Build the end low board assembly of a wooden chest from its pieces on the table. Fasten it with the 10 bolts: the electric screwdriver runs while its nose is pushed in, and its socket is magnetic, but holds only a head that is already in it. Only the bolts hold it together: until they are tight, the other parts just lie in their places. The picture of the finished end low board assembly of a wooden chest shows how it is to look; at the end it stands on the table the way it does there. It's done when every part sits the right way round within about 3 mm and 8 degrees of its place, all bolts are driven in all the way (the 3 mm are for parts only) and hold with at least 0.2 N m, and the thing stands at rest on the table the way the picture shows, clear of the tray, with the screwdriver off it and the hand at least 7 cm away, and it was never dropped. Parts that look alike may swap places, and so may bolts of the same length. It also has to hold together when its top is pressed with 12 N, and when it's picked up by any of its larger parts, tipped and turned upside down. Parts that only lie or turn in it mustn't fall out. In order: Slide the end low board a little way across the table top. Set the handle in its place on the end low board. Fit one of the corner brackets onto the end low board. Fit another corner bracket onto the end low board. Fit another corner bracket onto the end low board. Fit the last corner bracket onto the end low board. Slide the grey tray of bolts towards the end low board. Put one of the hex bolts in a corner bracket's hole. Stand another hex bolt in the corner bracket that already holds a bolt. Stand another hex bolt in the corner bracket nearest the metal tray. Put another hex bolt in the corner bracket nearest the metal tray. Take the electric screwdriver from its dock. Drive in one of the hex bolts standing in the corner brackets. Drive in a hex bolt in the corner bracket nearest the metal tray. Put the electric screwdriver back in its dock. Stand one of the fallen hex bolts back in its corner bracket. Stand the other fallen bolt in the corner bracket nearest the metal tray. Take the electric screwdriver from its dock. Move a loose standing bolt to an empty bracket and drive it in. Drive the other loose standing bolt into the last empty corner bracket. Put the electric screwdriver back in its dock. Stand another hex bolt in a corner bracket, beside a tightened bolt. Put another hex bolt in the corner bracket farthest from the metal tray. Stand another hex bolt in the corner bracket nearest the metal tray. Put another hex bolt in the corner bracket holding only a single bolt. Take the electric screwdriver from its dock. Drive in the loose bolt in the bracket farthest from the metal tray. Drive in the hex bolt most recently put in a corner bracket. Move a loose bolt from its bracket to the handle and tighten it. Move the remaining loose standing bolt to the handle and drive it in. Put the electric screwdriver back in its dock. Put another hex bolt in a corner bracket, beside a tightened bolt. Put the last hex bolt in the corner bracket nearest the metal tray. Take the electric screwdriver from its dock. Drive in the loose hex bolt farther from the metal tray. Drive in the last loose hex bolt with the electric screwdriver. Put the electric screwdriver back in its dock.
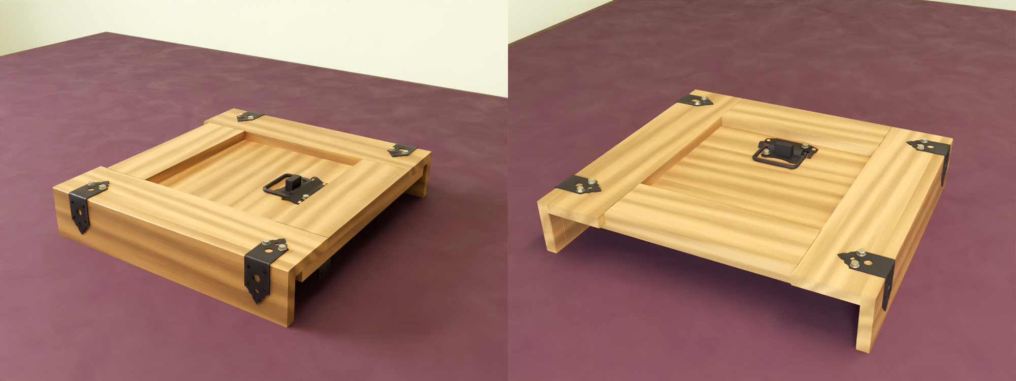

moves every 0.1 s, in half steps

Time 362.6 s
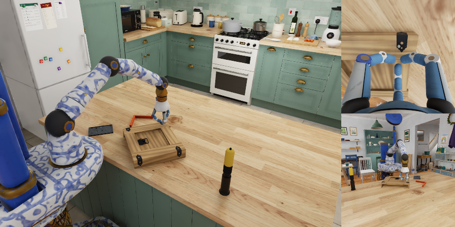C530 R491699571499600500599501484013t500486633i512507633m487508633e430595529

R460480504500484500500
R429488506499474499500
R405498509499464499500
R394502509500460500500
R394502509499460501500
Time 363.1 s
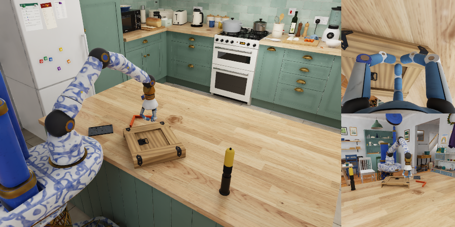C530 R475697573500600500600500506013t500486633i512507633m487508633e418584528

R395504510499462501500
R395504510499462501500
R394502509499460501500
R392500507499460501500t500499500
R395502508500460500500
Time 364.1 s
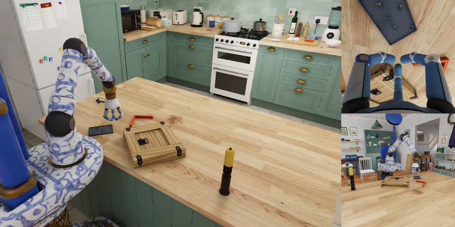C530 R414699581501600499567500575014t500485633i512507633m487508633e394574525

R450540502
R477552499
R494548500
R500532500
R501514499
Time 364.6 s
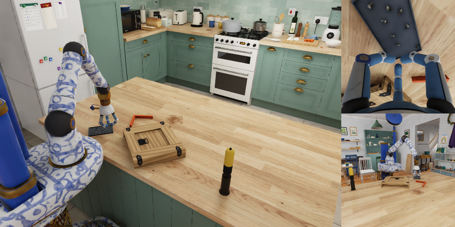C530 R407710581501600499561500579014t500485633i512507633m487508633e392579530

R501504499
hold
R500500500500498500500
hold
hold
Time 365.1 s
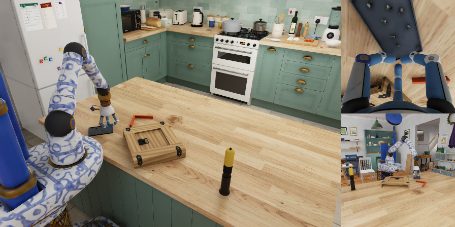C530 R407711581501600500560500580014t500485633i512507633m487508633e392580531

hold
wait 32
R499500501497500503500
R493504501490500510500
R489510502483498514500i501501500
R487514507477498519500
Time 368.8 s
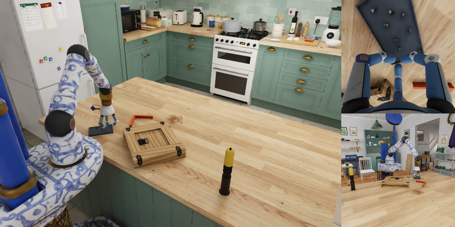C530 R406712581495600493560509580014t500485633i512507633m487508633e395583533

R484514507475498520500
R487514504477498519500
R489512502480498516500
R491510503487498512500
R494510500493500507500
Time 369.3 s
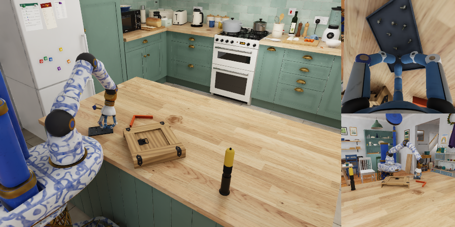C530 R401716581480594473555533577014t500485633i513508633m487508633e400594539

R497512500
R499510501499500501500
hold
hold
R501500499
hold
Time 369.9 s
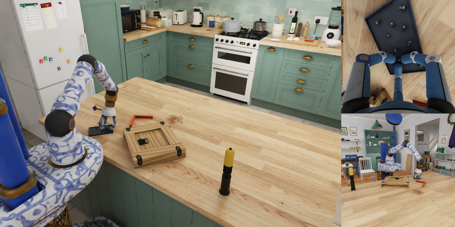C530 R400718581479594472555535576014t500485633i513508633m487508633e401597540

hold
R500500500
R500502500
R500504500
R500504500
R500504500
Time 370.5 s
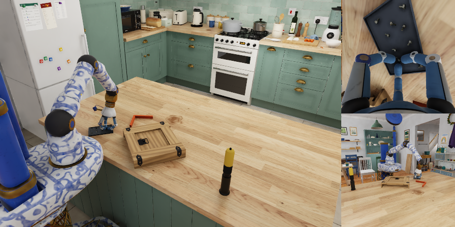C530 R401719581479594472555535576014t500485633i513508633m487508633e401597541

R500506500
R500500500
hold
Rm499501501
Rm499501500
hold
hold
hold
Rm499501501
hold
R500502500
R501504499
R500500500
hold
hold
Rm499502501
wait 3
R501500499t500502500i499499500m501500501
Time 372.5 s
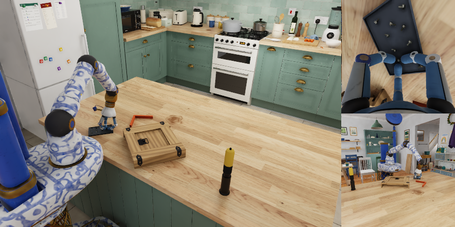C530 R401719581479594472555535576014t500485633i513508633m487507632e401597541

R501502499t500505500i496497500m504498500
R501506499t500505500
R500506500t500505500i496497500m504497500
Rt500505500i495497500m504498501
Rt500505500i496498500m504498500
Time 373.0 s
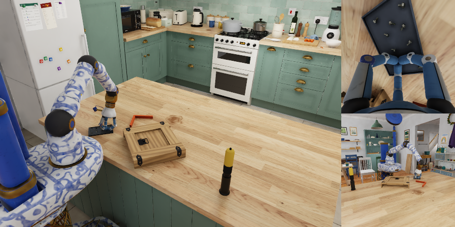C530 R401719581479594472555535576002t500491633i508504632m492504632e401598541

Rt500501500i498499500m505498500
Rt500501498i497499497m503499497
Rt500503497i495497495m505498495
Rm504498496
hold
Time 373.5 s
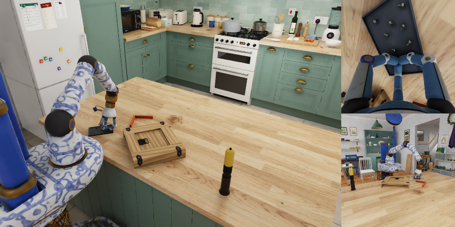C530 R401719581479594472555535576001t500492632i508504633m493504632e401598541

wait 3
Rt500502499
hold
hold
Ri494497496
hold
hold
R500498500
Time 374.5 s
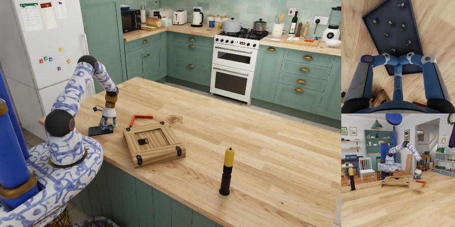C530 R401719581479594472555535576000t500493632i508504633m493504632e401598541

R500492500
R499486499i494497495
R496482498501502499500
R490484498503508497500t500502500
R479490498506518492500
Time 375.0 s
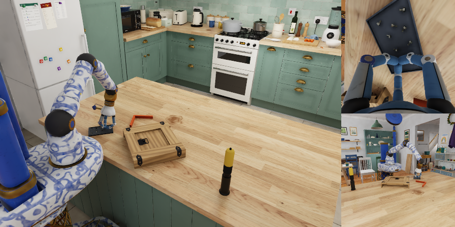C530 R400716581480594474557533575000t500492632i508504633m493504632e400594539

R469496496508526488500
R455496496510534485500t500502499
R448498494512542481500
R445498494513544479500
R446498495513542479500
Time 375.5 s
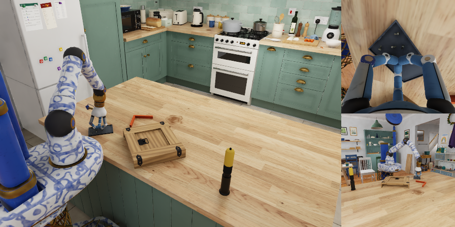C530 R390715580488599488582516554000t500492633i507504632m493504632e387586535

R452498495513538482500
R458498496510532485500m504497497
R469500496508526488500
R477504496506518492500
R483508497503508494500
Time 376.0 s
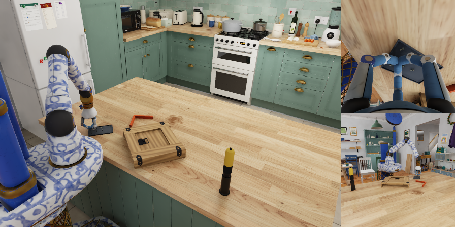C530 R381715579499600499595501530000t500492633i507504632m493503632e372583531

R486510497
R490508498501500499500
R492506497t500503498i495497496
R490502495
R492500497
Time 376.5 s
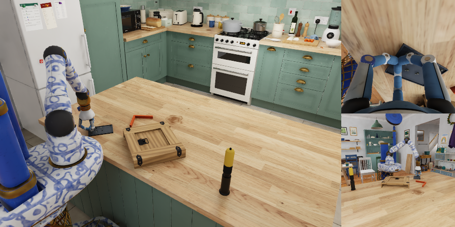C530 R378717578500600500596500529000t500492633i507504632m493503632e369584531

hold
R499498499
R503494500
R506488500
R508476500
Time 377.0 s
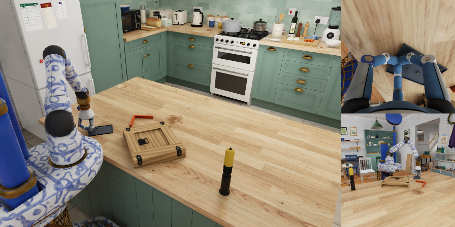C530 R378715578500600500596500529000t500492633i507504632m493503632e369583530

R510462502
R511438500i496497497
R524426499500498500500
R555438501501490499500
R585464503501480499500
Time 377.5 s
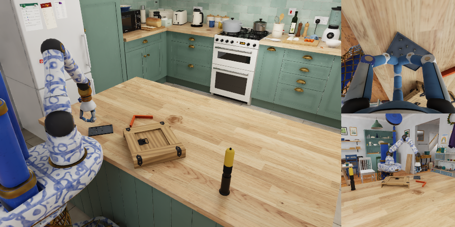C530 R385701578500600501595499532000t500492633i507503632m493503632e373573523

R602484504503476497500
R605496504503474497500
R606502502504472496500
R609504500504472496500
R606502500506472497500
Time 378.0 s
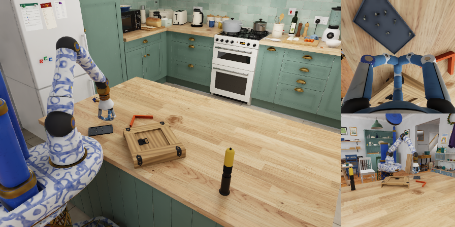C530 R412699580502600505584496555000t500492633i507503632m493503632e390572524

R605502501506472497500
R605502501504474496500
R605502501504474496500
R603500502504472496500m504498497
R603500502506472495500
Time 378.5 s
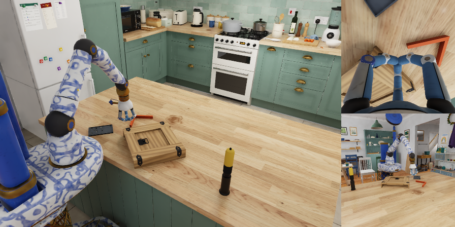C530 R440699581503600509567491574000t500492633i507503632m493503632e409575523

R606500502506472495500
R605500501506472495500
R603498502504474493500
R602498501504474493500
R600500502504472493500
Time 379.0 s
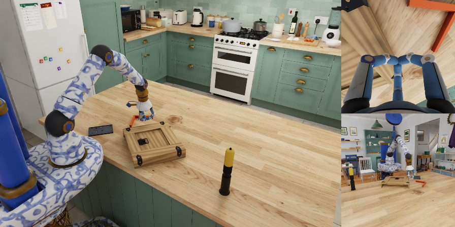C530 R467699583505599514545485588000t500492633i507503632m493503632e427581520

R599500504506474495500t500503497
R596500503506474495500
R589502502504476496500
R574502500503482494500i496498497
R551502499503488494500t500503498
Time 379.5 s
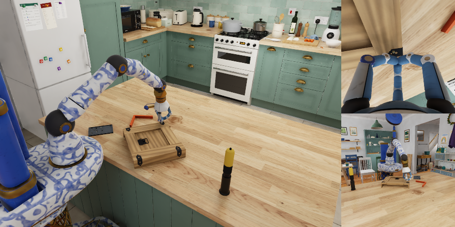C530 R489699583505598518525481595000t500492632i507503632m493503632e442591516

R525500501503494497500
hold
hold
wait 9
Ri496499497
hold
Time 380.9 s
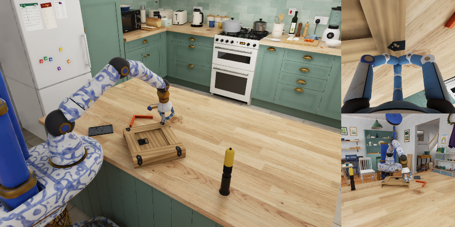C530 R493699584505598520521479596000t500492633i507503632m493503632e443592515

hold
Rt500504497
hold
hold
R496502498
R490506495
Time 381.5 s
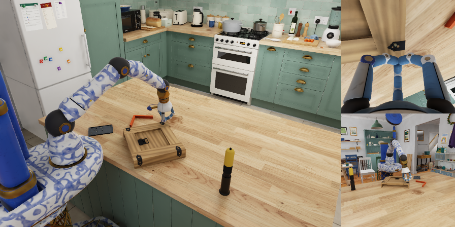C530 R493699584505598520521479596000t500492632i507504632m493503632e443592515

R486510494
R486510494
R489510494
R497508497
R499508499
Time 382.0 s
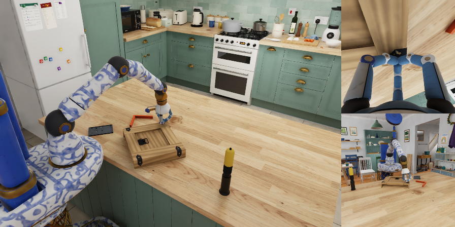C530 R490702582506598520521479596000t500492632i507504632m493503632e443591515

R500504500
hold
Ri496498498
hold
hold
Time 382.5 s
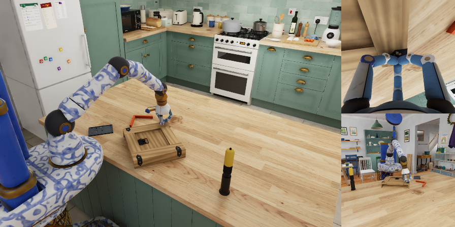C530 R490703582505598520521479596000t500492632i507504632m493503632e443592515

hold
hold
R501502499
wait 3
R499502499
Rm504499498
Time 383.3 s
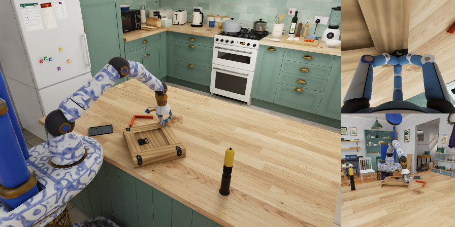C530 R491703582505598520521479596000t500492632i507504632m493503632e443592515

R501502499
R500500500
Rt500503497i497498498m503499498
Rt500504497m504498498
Rt500503497m503498498
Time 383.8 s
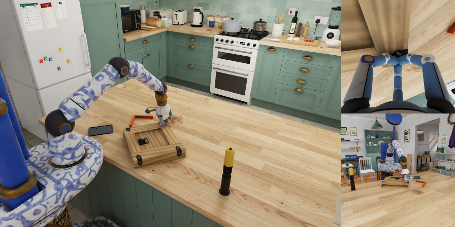C530 R491703582506598520521479596000t500492632i507504632m493503632e443592515

Rt500504497
hold
hold
hold
hold
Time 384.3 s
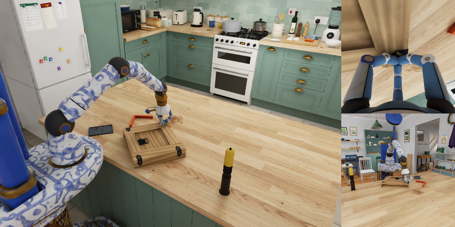C530 R491703582505598520521479596000t500492632i507504632m493503632e443592515

hold
hold
R501502501
R500502500
hold
